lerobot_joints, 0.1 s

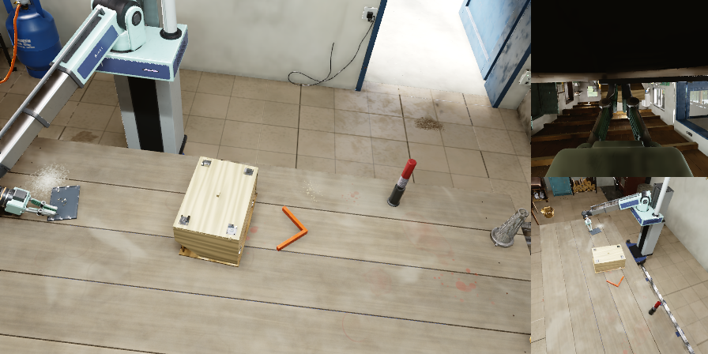R joints 23 68 165 165 52 -103 56, 701 -88 22, -10 87 -47, -99 -11 0, 6. Torso joints 695. Base. Camera 1567 637 1339, -66 -1 -75, -10 99 8
{"j1.pos": 23.2, "j2.pos": 68.0, "j3.pos": 164.7, "j4.pos": 164.7, "j5.pos": 52.0, "j6.pos": -103.2, "j7.pos": 56.0, "grip.pos": 6, "t1.pos": 694.9, "forward.pos": 0.0, "left.pos": 0.0, "turn_left.pos": 0.0}

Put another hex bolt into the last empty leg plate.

{"j1.pos": 22.2, "j2.pos": 70.6, "j3.pos": 154.8, "j4.pos": 154.8, "j5.pos": 51.1, "j6.pos": -103.5, "j7.pos": 58.1, "grip.pos": 5, "t1.pos": 695.0, "forward.pos": 0.0, "left.pos": 0.0, "turn_left.pos": 0.0}
